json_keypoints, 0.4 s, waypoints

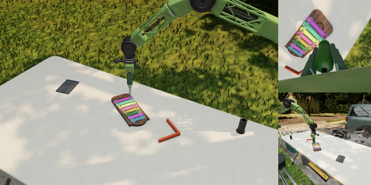R 1061 34 144, -1 0 -100, 13 -99 0, 36. Base. Camera 813 1473 1123, 11 -80 -59, -99 -14 1
{"arm": {"points": [1062.0, 33.3, 264.0, 1057.6, 61.3, 144.1, 1065.1, 5.9, 143.9]}, "base": [0.0, 0.0, 0.000]}

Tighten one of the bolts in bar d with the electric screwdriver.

{"arm": {"points": [1062.8, 33.4, 269.3, 1059.5, 54.1, 149.5, 1064.9, 14.1, 149.2]}}
